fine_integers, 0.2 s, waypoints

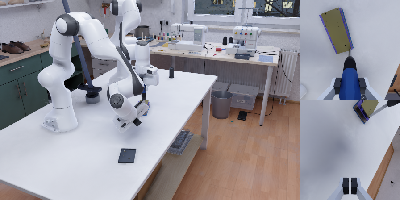R 514 -297 857, -3 68 -73, 51 64 57, 3. L 439 -49 947, -1 0 -100, 100 0 -1, 28. Camera 1158 -1452 1587, -40 82 -42, 90 42 -2
51404,-29678,85715,-7140,-26400,-10190,346,43895,-4929,94739,-22182,-22156,42,2808

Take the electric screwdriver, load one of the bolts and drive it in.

52425,-33316,84770,-4305,-28851,-8114,946,43858,-4894,94394,-22210,-22155,80,0
